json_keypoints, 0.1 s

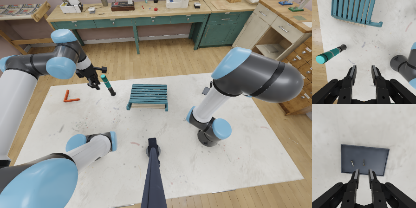R 433 -585 74, 5 -3 -100, -57 -82 0, 22. L 379 301 330, 0 0 -100, -100 -10 0, 36. Camera -94 -7 847, 49 -6 -87, -11 -99 0
{"right": {"points": [427.0, -582.1, 193.9, 444.6, -568.0, 74.2, 420.8, -602.5, 74.0]}, "left": {"points": [379.3, 300.3, 449.8, 351.0, 297.8, 329.8, 407.2, 303.2, 329.8]}}

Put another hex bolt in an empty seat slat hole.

{"right": {"points": [421.3, -578.4, 179.3, 439.0, -564.9, 59.5, 414.9, -599.2, 59.4]}}
